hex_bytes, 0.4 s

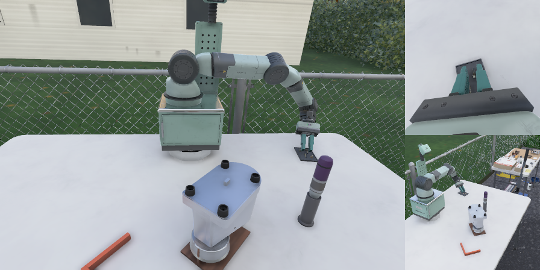R 497 509 903, -17 64 -75, -98 -1 22, 21. Camera 551, 2 45 89, 100 -4 0

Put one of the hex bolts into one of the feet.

7EA7FF81480B8007F7C68
